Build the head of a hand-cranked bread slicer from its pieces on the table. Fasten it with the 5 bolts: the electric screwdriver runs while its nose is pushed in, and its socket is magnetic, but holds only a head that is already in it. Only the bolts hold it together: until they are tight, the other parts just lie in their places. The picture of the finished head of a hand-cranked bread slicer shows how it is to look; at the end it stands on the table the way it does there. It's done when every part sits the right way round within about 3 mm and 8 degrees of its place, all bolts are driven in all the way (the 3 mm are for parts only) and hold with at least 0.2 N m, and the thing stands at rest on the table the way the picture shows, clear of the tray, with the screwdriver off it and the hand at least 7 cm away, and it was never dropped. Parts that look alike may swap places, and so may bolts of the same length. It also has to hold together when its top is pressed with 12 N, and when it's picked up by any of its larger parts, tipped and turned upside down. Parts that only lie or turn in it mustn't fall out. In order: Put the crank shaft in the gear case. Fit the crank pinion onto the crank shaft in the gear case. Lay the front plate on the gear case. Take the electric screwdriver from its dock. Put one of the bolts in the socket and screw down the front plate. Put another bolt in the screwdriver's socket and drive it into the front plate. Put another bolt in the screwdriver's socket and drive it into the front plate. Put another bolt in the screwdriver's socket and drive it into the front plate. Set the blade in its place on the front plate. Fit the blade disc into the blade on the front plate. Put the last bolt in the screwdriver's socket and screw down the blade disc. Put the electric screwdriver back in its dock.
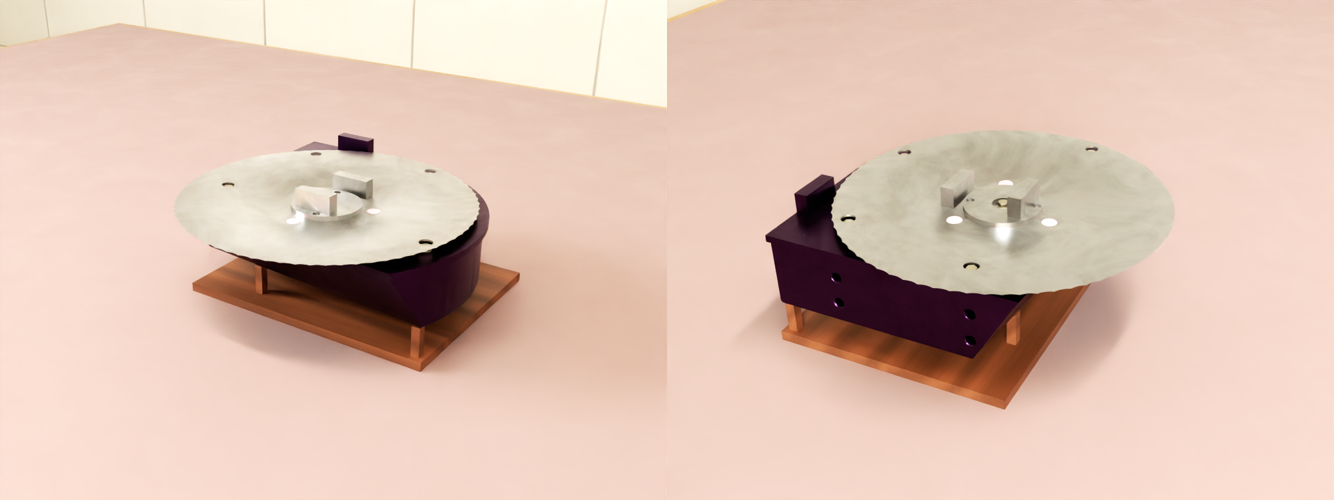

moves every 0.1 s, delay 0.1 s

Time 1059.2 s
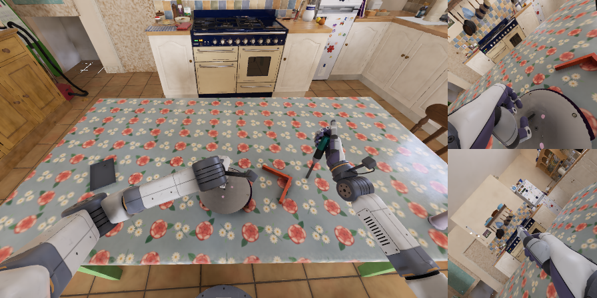C547 R580606369425492565566489575000t564595580i523559588m505560593r487556588l470554577e613617240 L500633338504600505488505401009t517470607i518436608m506457574r490460566l479461560e417610293

Rl500498499
Rr500499500l500498499
Rl500498499
hold
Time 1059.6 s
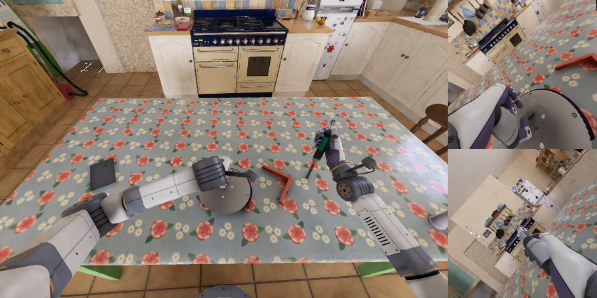C547 R580606369425492565566489575000t564595580i523559588m505560593r487556588l471552576e613617240 L500633338504600505488505401009t517470607i518436608m506457574r490460566l479461560e417610293

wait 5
Rl500500499
hold
hold
hold
hold
Rl499501500
hold
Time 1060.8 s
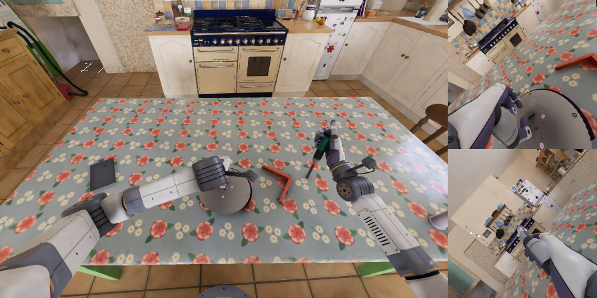C547 R580606369425492565566489575000t564595580i523559588m505560593r487555588l471551575e613617240 L500633338504600505488505401009t517470607i518436608m506457574r490460566l479461560e417610293

hold
hold
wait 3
Rl500499500
hold
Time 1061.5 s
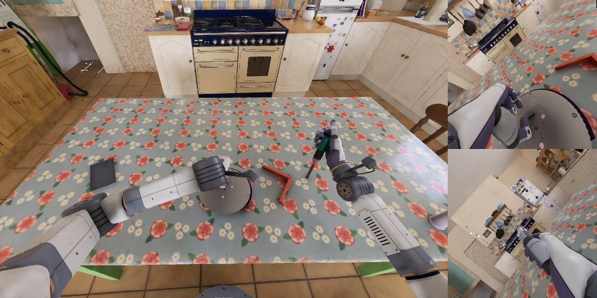C547 R580606369424492565566489575000t564595580i523559588m505560593r487555588l470552576e613617240 L500633338504600505488505401009t517470607i518436608m506457574r490460566l479461560e417610293

Rl501499500
hold
Rl501500500
hold
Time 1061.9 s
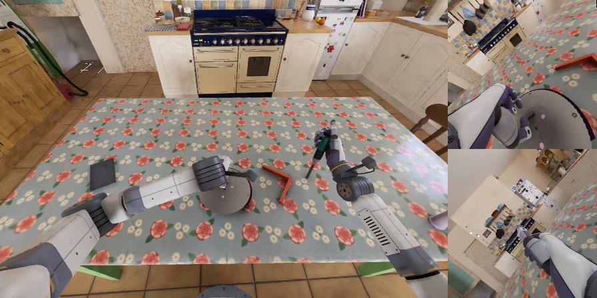C547 R580606369424492565566489575000t564595580i523559588m505560593r487555588l471551576e613617240 L500633338504600505488505401009t517470607i518436608m506457574r490460566l479461560e417610293

hold
hold
hold
Rl500501500
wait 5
Rl499500500
hold
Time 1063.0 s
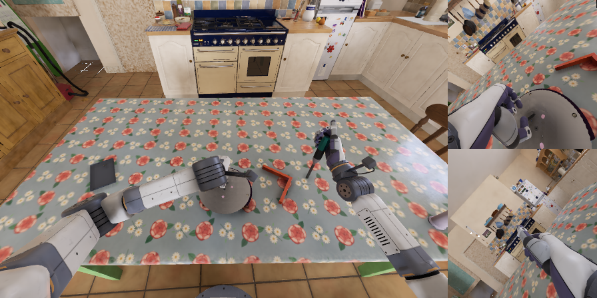C547 R580606369425492565566489575000t564595580i523559588m505560593r487555588l471552576e613617240 L500633338504600505488505401009t517470607i518436608m506457574r490460566l479461560e417610293

hold
hold
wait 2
Rl501499500
hold
